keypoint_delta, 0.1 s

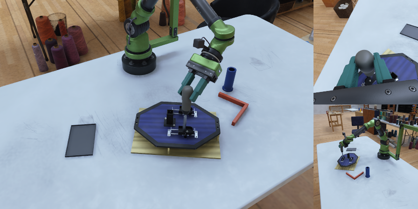R 91 539 623, -54 57 -62, -76 0 66, 34. Camera 768, -1 68 73, 100 1 0

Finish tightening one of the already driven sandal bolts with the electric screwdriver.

R500499500475500522526500478
